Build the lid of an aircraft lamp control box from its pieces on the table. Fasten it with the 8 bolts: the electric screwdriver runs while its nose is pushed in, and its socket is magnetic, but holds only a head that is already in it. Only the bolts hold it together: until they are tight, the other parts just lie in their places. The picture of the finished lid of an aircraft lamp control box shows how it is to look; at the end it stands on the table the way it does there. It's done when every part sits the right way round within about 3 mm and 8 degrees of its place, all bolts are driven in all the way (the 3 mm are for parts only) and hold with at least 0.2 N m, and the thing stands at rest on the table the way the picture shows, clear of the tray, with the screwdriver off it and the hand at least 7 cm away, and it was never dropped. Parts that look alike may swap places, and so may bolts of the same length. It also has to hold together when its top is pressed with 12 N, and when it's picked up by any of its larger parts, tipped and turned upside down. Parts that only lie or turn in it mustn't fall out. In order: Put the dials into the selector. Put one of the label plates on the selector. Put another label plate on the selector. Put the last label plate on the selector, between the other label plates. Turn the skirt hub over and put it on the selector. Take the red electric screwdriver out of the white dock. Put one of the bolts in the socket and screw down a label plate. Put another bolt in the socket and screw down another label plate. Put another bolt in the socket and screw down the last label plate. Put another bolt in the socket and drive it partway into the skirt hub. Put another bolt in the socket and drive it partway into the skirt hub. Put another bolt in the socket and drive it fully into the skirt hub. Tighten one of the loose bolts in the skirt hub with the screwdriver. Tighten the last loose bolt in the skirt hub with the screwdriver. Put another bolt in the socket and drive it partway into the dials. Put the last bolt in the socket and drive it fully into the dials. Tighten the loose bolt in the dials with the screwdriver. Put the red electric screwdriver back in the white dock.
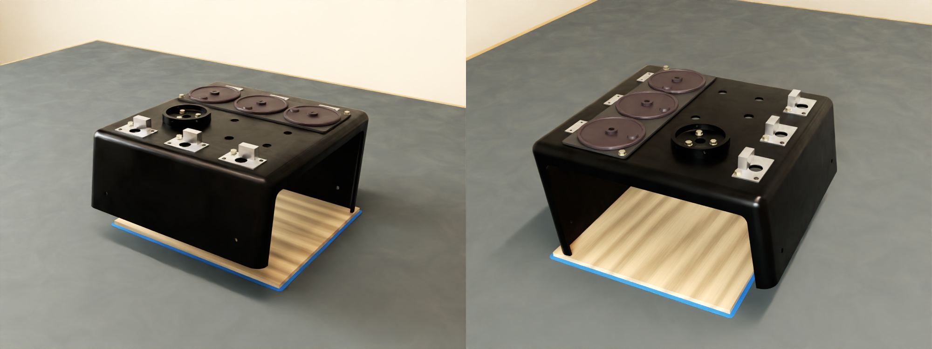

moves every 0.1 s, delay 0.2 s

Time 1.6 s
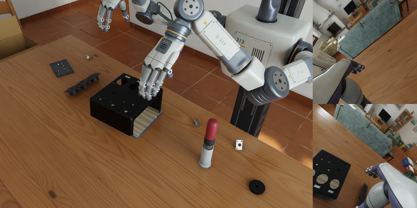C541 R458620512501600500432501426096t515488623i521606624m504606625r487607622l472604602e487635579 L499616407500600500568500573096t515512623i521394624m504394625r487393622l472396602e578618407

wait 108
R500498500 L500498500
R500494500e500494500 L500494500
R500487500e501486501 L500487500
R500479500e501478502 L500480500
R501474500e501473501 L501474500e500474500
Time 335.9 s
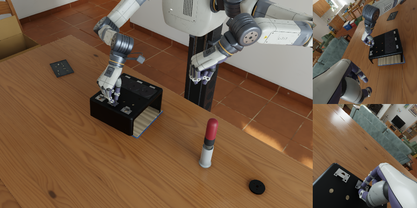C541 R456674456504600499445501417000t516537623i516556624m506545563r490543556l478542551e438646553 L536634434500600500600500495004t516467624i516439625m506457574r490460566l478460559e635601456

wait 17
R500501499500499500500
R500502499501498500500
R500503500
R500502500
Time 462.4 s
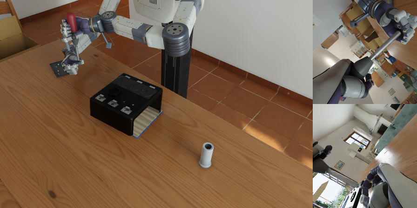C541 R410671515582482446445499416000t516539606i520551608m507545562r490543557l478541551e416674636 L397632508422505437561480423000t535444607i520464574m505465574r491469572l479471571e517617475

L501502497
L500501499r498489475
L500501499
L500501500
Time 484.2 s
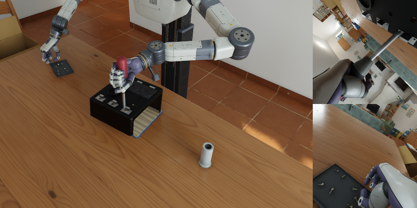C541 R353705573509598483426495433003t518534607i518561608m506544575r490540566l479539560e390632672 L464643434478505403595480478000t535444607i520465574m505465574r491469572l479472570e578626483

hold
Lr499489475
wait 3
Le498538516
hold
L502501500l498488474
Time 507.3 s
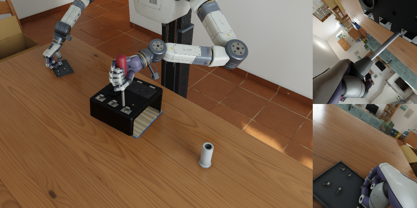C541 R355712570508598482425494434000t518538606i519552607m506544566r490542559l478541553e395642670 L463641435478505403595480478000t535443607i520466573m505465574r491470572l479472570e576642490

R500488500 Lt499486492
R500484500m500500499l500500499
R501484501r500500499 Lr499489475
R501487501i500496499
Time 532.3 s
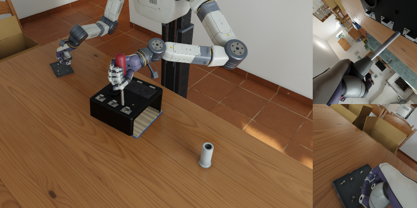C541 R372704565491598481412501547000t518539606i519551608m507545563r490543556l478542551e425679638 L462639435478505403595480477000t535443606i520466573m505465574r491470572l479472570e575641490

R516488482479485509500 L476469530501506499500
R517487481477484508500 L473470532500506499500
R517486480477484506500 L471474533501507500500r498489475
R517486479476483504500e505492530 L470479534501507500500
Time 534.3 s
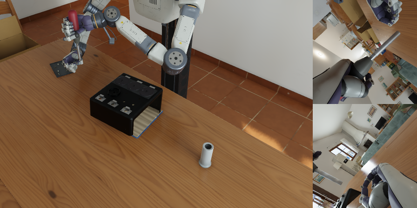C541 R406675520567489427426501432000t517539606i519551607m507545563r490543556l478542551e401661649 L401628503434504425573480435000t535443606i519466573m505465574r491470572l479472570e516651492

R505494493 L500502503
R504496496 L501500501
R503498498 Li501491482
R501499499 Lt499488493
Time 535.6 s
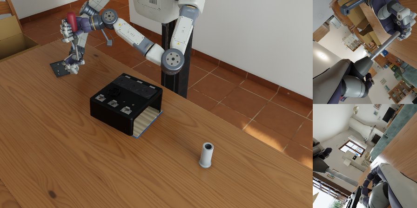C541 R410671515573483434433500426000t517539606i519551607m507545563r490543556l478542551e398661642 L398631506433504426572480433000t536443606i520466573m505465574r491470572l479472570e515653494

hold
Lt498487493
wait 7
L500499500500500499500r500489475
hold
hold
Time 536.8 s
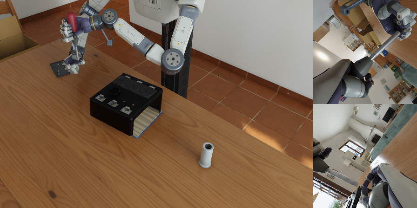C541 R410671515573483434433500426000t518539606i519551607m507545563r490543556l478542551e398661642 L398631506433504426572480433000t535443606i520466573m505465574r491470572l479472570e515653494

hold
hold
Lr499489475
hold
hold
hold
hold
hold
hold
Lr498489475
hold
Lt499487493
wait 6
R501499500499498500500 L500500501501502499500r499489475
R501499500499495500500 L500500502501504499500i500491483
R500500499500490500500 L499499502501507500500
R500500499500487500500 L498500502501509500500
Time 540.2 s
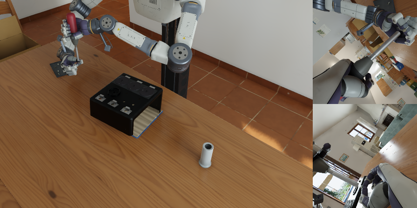C541 R410671515589483457456500410000t518539606i519551607m507545563r490543556l478542551e389651632 L395632509415504448550480416000t535443606i519466573m505465574r491470572l479472570e521642484

hold
hold
hold
Lt499488493
hold
Lr499489475
hold
Lt498488494
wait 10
Lm499492477
hold
hold
hold
hold
hold
Lt499488493m500492476
hold
hold
hold
hold
hold
Lm501492477
hold
hold
hold
hold
L501500500
L501501499
L501502498
L501503497m500492477
L501503498
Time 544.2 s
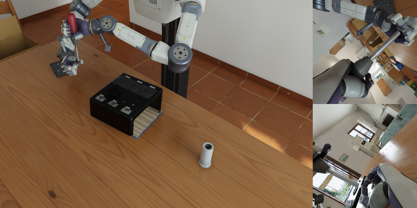C541 R410671515589483457456500410000t518539606i519551607m507545563r490543556l478542551e389651632 L396632509414504448550480416000t535442606i519466573m506465574r491470572l479472570e522642484

L501502499
L500501500
L500501500
L500501500t500488494
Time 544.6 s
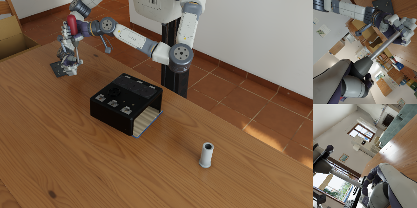C541 R410671515589483457456500410000t518539606i519551607m507545563r490543556l478542551e389651632 L396633508414504448550480416000t535442606i519466573m506465574r491470572l479472570e522643484

L500501500
L500501500500500499500
L501500500
Lt499487493
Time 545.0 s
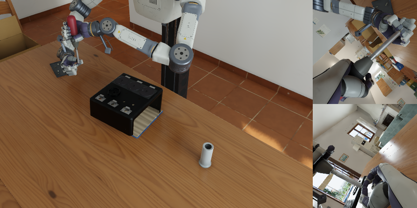C541 R410672515589483457456500410000t518539606i519551607m507545563r490543556l478542551e389651632 L396634508415504448550480416000t536443606i519466573m506465574r491470572l479472570e523643484

L501499501
hold
L500500502
L499500502
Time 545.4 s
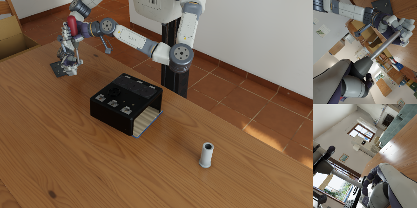C541 R410671515589483457456500410000t518539606i519551607m507545563r490543556l478542551e389651632 L396634508415505448550480416000t536443607i519466573m506465574r491470572l479472570e523643484

L498500501
Ri501497498 L499499499t498487492
R501499500 L500499498
L502499498
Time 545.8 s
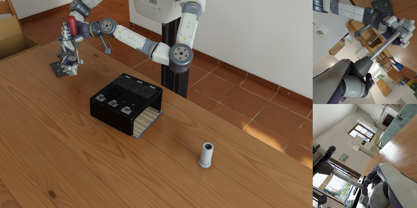C541 R410671515589483457456500410000t518539606i519551607m507545563r490543556l478542551e389651632 L395634508414504448550479416000t536443607i519466573m506465574r491470572l479472570e522643484

Ri500496498 L502499498
L502499500m499492477
L502499501
L501500502
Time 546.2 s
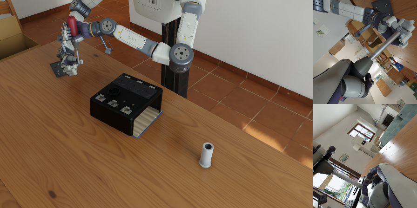C541 R410671515589483457456500410000t518539606i520551607m507545563r490543556l478542551e389651632 L396634508415505448550480416000t535442606i519466573m506465574r491470572l479472570e523643484

L500500502
L499500501
hold
Lm500492477
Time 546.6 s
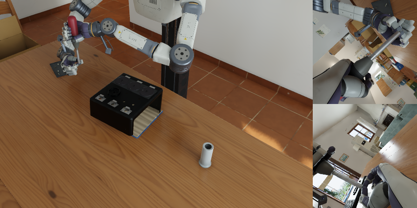C541 R410671515589483457456500410000t518539606i519551607m507545563r490543556l478542551e389651632 L396634508415504448550480416000t535442606i519466573m505465574r491470572l479472570e523643484

Lt499488494
L500498500
hold
L500497500
L500495500
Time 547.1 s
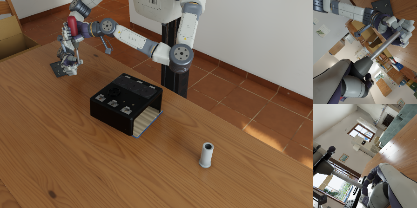C541 R410671515589483457456500410000t518539606i519551607m507545563r490543556l478542551e389651632 L396634508415505448550480416000t535443606i519466573m505465574r491470572l479472570e523643484

L500494500m501492477
L500493501
L501493504
L502494506
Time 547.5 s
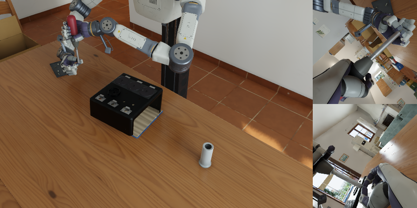C541 R410671515589483457456499410000t518539606i519551607m507545563r490543556l478542551e389651632 L396633508414504448550480416000t535443606i519466573m505465574r491470572l479472570e522642484

Rt500505498i501496498
R500500500
hold
Ri500496498
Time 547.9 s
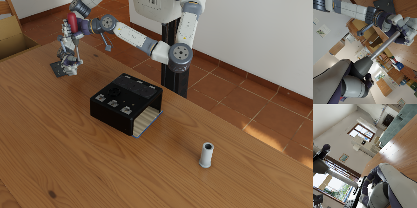C541 R410671515589483457456500410000t518540606i520550607m507545563r490543556l478542551e389651632 L396631510415504448550480416000t535443606i519466573m506465574r491470572l479472570e522642484

Lm500492477
hold
hold
Lt499487492
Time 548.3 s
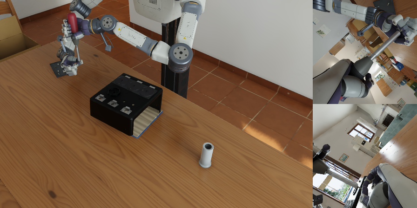C541 R410671515589483457456500410000t518540606i519550607m507545563r490543556l478542551e389651632 L396631509415504448550480416000t535443606i519466573m506465574r491470572l479472570e522642484

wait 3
L500499501
hold
L500500501t499488494
L500500501
hold
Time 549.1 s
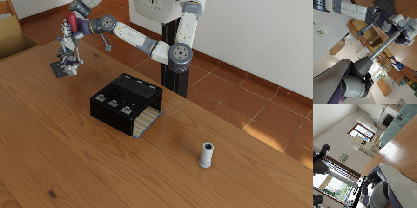C541 R410671515589483457456500410000t518540606i519550607m507545563r490543556l478542551e389651632 L396631510415504448550480416000t535442605i519466573m506465574r491470572l479472570e522642484

hold
hold
hold
hold
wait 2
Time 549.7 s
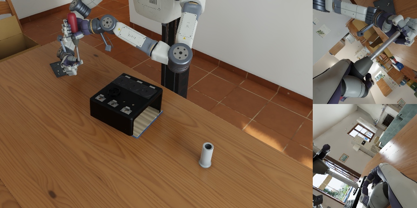C541 R410671515589483457456500410000t518540606i519550607m507545563r490543556l478542551e389651632 L396632510414504448550480416000t535443606i519466573m506465574r491470572l479472570e522642484

Lm499492477
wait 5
Lm500492477
hold
Lt499487492
hold
hold
hold
hold
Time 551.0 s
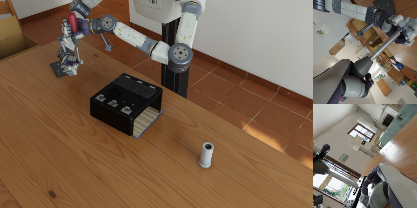C541 R410671515589483457456500410000t518540606i519550607m507545563r490543556l478542551e389651632 L396632510415504448550480416000t535442606i519466573m505465574r491470572l479472570e522642484

Lm501492477
Lt499488494
hold
hold
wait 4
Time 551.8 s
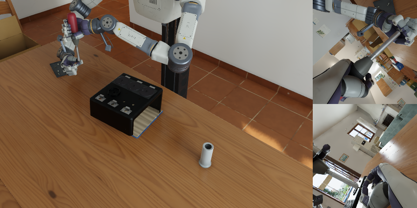C541 R410671515589483457456500410000t518540606i519550607m507545563r490543556l478542551e389651632 L396632510415504448550480416000t535443606i519466573m506465574r491470572l479472570e522642484

Lm500492477
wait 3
R499500502i501497498l500500501 L501498499
R495501504500500501500t500500499i500502500m500498503r500499502 L503497496501498499500
R489503507499498503500t500496500i499508500m500499508r500498506l501498505 L508496490501495499500
R485504510497496507500t500494500i499510501m499499511r500498509l501498508 L514497482500491499500
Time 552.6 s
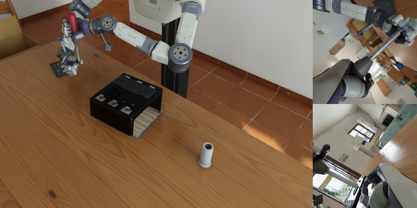C541 R410671515589483457456500410000t518540606i520550607m507545563r490543556l478542551e389651632 L396632510415504448550480416000t535443606i519466573m506465574r491470572l479472570e522642484

R483505513494494513500i499508501m499499507 L519498472500488499500
R483506515492491519500r500499504l500499504 L525501463501484499500
R484507516491489522500m500500501 L528501458501482499500
R487507516490488524500 L529503457500481499500
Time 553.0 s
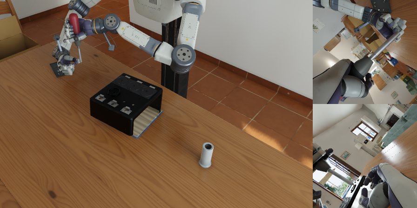C541 R405673519592490462461492408001t518535606i519559608m506543573r490541564l479540558e387649632 L401631502421505439559479422000t535443606i519466573m506465574r491470572l479472570e526644484

R489507516489487525500 L529503457500480499500t499487492
R489506516489486525500 L529504457500480500500
R489507515489486525500 L528504457500480500500
R490507515488485524500 L529504456501480499500
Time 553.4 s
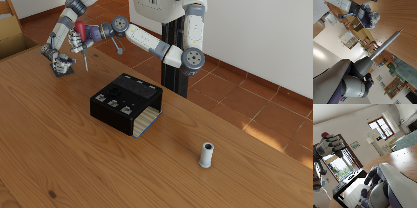C541 R399677527596517477483469407002t518534606i519560608m506543574r490540566l479539560e385644627 L414632484439505421577479439000t535443606i519466573m506465574r491470572l479472570e535648485

R490507516488484523500 L529504457501481499500m499492477
R489507517488483522500 L527506460500483500500
R489507517488482522500 L522508466500485500500
R490507517488481521500 L516509476500489499500t498488494
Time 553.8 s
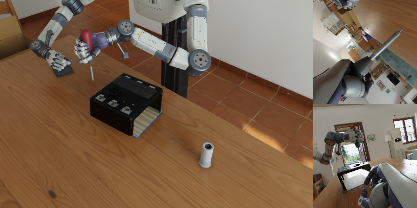C541 R394682534588546490515453413002t518534606i519560608m506543574r490540566l479539560e383640622 L426634466462505408590479462000t535442605i519466573m505465574r491470572l479472570e541651487

R490507517489481520500 L510509486501493499500
R490508518489480520500 L504509493
R490508518489479520500 L501507498m500492477
R490509518489478519500 L500504500
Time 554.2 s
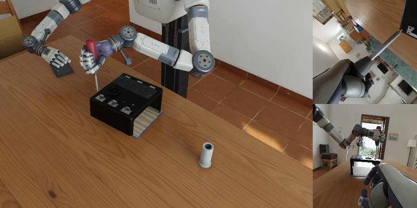C541 R389686541572570501550449430002t518534606i519560608m506543574r490540566l479539560e381636617 L434638455477505403595479477000t535442606i519466573m505465574r491470572l479472570e545652488

R490509518490477517500
R490509519491477515500 Lt499488493
R490510519492476515500
R489510519492475515500
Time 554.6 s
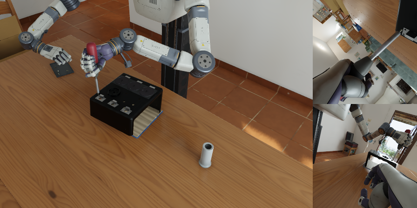C541 R384691549549587507580458458002t518534606i519560608m506543574r490540566l479539560e380632615 L434640454478505403595479477000t535442606i519466573m505465574r491470572l479472570e545653489

R489510520493474515500 L500499501m501492477
R489510521494474514500 L500499501501500501500
R489511521495473513500
R489512522497472511500
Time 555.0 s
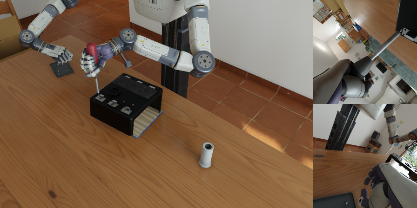C541 R378695556527596510596474493002t518534606i519560608m506543574r490540566l479539560e379628615 L434640454478505403595479477000t535442606i519466573m505465574r491470572l479472570e545653489

R488512521500472510500
R487512522501472509500
R488512521502473509500
R489511520502475508500
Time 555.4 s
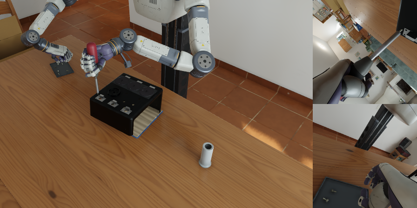C541 R372700565506599511594490532002t518534606i519560608m506543574r490540566l479539560e377625616 L434640454478505403595480477000t535442606i519466573m506465574r491470572l479472570e545653489

R492508515501480506500 Lt500488494m500492477
R494506510501486504500
R497503506501492503500
hold
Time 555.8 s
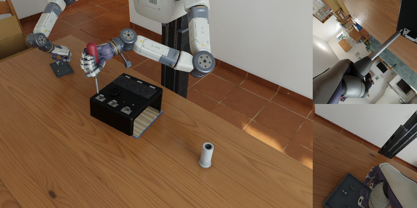C541 R367705573491599513578499563002t518534606i519560608m506543574r490540566l479539560e377624617 L434640454478505403595480477000t535442606i519466573m506465574r491470572l479472570e545653489

R500500501 Lt499487493
hold
Li501491483
hold
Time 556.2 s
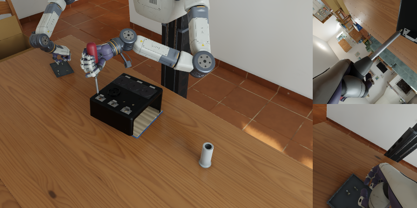C541 R366705574488598513573500568002t518534606i519560608m506543574r490540566l479539560e377624617 L434640454478505403595480477000t536443607i519466573m506465574r491470572l479472570e545653489

hold
Lt498487492
Lr498489475
hold
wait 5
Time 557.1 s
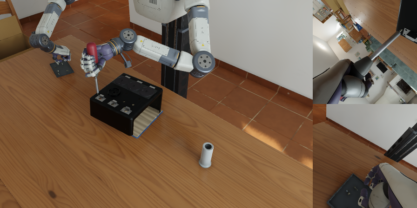C541 R366705574488598513573500568002t518534606i519560608m506543574r490540566l479539560e377624617 L434640454478505403595480477000t535442606i520466573m506465574r491470572l479472570e545653489

hold
Lr499489475
hold
hold
Lm499492477
hold
Lt499488494
hold
hold
Lm500492477
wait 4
L501499499
L503500498
L504500496t499487492
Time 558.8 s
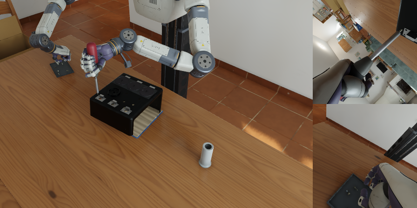C541 R366705574488598513573500568002t518534606i519560608m506543574r490540566l479539560e377624617 L434640454478505403595480477000t535443606i520466573m505465574r491470572l479472570e545653489

L503500497m501492477
hold
L500500500
L500500501
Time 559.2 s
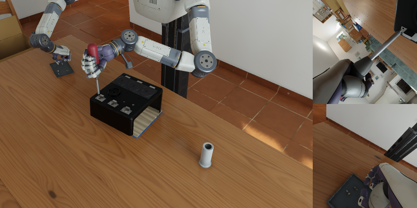C541 R366705574488598513573500568002t518534606i519560608m506543574r490540566l479539560e377624617 L436640453478505403595480477000t535442606i520466573m506465574r491470572l479472570e546653489

L501501501
L501501501
L500502500
L500502500
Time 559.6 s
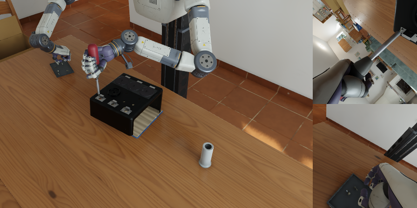C541 R366705574488598513573500568002t518534606i519560608m506543574r490540566l479539560e377624617 L436641453478505403595480477000t535442606i520466573m506465574r491470572l479472570e547653489

L500502500t499488494m500492477
L500502500
L500502500i500491483
L500503501
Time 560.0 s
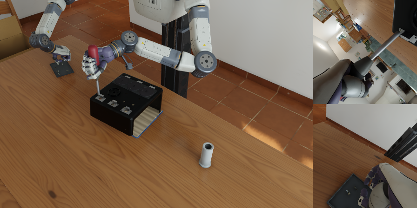C541 R366705574488598513573500568002t518534606i519560608m506543574r490540566l479539560e377624617 L436642453478505403595480477000t535442606i520466573m506465574r491470572l479472570e547654489

L501503501
L500499500r499489475
hold
hold
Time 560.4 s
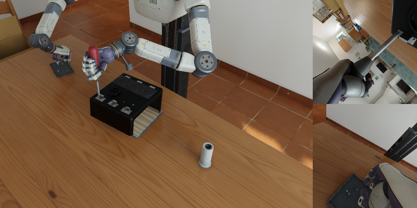C541 R366705574488598513573500568002t518534606i519560608m506543574r490540566l479539560e377624617 L436643453478505403595480477000t535443606i519466573m505465574r491470572l479472570e547654490

hold
Lt499487492i501491483
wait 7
L501500501
Lt499488494
L501501501
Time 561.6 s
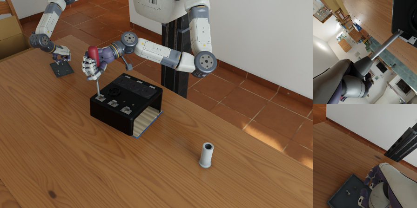C541 R366705574488598513573500568002t518534606i519560608m506543574r490540566l479539560e377624617 L435642452478505403595480477000t535442606i519466573m506465574r491470572l479472570e547654490

hold
L500501501m500492477
L499501501
L499501500
L499501499
L499500499
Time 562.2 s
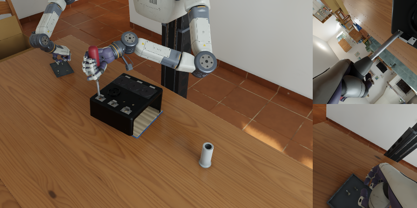C541 R366705574488598513573500568002t518534606i519560608m506543574r490540566l479539560e377624617 L436643453478505403595480477000t536443606i519466573m505465574r491470572l479472570e547654490

L500500499
L501500499t499487492
L502499499
L502499500
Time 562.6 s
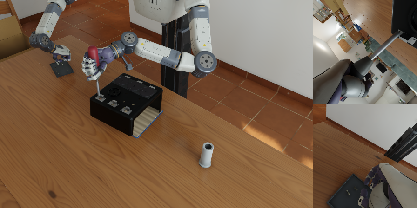C541 R366705574488598513573500568002t518534606i519560608m506543574r490540566l479539560e377624617 L435643452478506403595480477000t536443606i519466573m505465574r491470572l479472570e547654490

L502499501
L501499502
L500500502
L498500502500500499500
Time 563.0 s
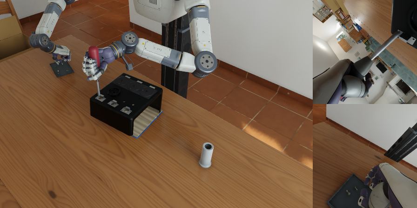C541 R366705574488598513573500568002t518534606i519560608m506543574r490540566l479539560e377624617 L436643453478506403595480477000t536442606i519466573m505465574r491470572l479472570e547654490

hold
L498500500
L498500499t498488494
L499500498
